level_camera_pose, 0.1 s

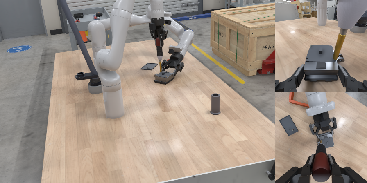R 80 522 1815, 0 100 0, 64 0 -77, 33. L 123 718 1817, -51 47 -73, -82 0 57, 77. Camera 753, -4 41 91, 100 9 0
R520631704500600500564500423033 L531680704449547427418500557077

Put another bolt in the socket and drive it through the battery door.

R520632703500600499564500423024 L530680704449547428418500557067
